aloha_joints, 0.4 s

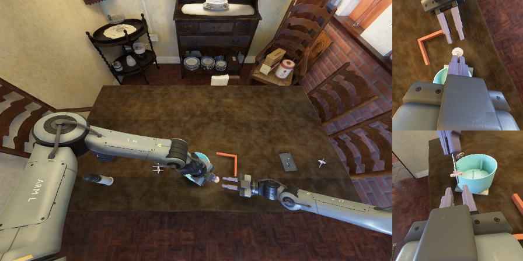R joints 54 67 -120 110 13 28 38, 304 -148 132, 18 93 -31, 98 -19 0, 24. L joints 87 19 -114 115 -37 -7 49, 321 -78 194, -10 -50 -86, -78 57 -25, 4. Torso joints 736. Base. Head 0 62. Camera 224 0 850, 47 0 -88, 0 -100 0
[1.524, 0.327, -1.996, 2.001, -0.643, -0.128, 0.855, 0.04, 0.940, 1.172, -2.090, 1.913, 0.230, 0.493, 0.668, 0.25, 0.736, 0.000, 0.000, 0.000, 0.000, 1.081]

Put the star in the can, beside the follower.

[1.648, 0.248, -2.098, 1.871, -0.759, 0.020, 0.533, 0.00, 0.932, 1.184, -2.090, 1.896, 0.232, 0.522, 0.662, 0.25, 0.743, 0.000, 0.000, 0.000, 0.000, 1.081]
